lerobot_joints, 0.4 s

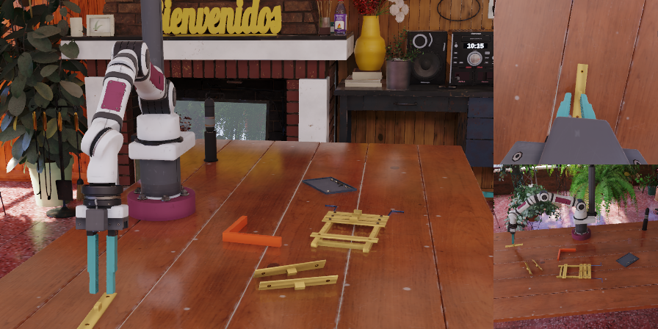R joints 81 62 59 -15 54 -11, 88 -578 46, 3 -20 -98, -100 -10 0, 18. Camera 556 -1611 514, -20 95 -23, 98 20 -1
{"j1.pos": 81.2, "j2.pos": 62.1, "j3.pos": 59.3, "j4.pos": -15.1, "j5.pos": 54.5, "j6.pos": -11.0, "grip.pos": 22}

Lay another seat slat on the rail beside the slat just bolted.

{"j1.pos": 82.0, "j2.pos": 63.6, "j3.pos": 58.6, "j4.pos": -15.4, "j5.pos": 53.7, "j6.pos": -10.7, "grip.pos": 22}
